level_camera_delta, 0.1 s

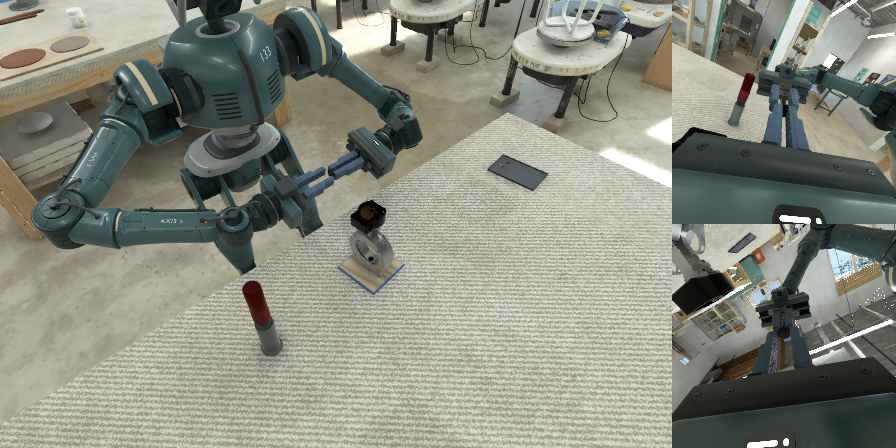R -54 554 655, 78 -1 62, -60 -26 76, 19. L -28 554 675, -78 0 -62, -60 -25 76, 7. Base. Camera 836, -4 73 69, 100 5 0

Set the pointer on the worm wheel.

R504500503500500500496 L500500500500500500498 B500500500
